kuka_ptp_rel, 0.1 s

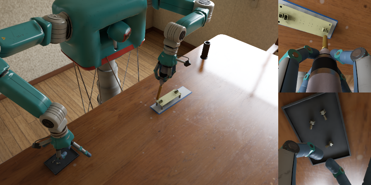R joints 88 93 -122 111 -88 47 89, 352 -482 26, 0 0 -100, -53 85 0, 10, tips 0 -12 111, 96 0 109, 0 12 111, -96 0 109. L joints 85 34 -69 102 -90 81 56, 411 12 161, -1 -22 -98, 88 -46 9, 27, tips 0 21 121, 20 0 122, 0 -19 122, -20 0 122. Torso joints 395. Base. Camera 917 -643 816, -52 52 -67, 70 71 1

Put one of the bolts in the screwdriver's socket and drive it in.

R: GRIP(10.1)
L: PTP_REL {A1 0.43, A2 -0.31, A3 -0.16, A4 -0.23, A5 0.20, A6 0.51, A7 0.23}
L: GRIP(12.1)
L: SET_ring({ring_x 0.0, ring_y 0.0, ring_z -1.0})
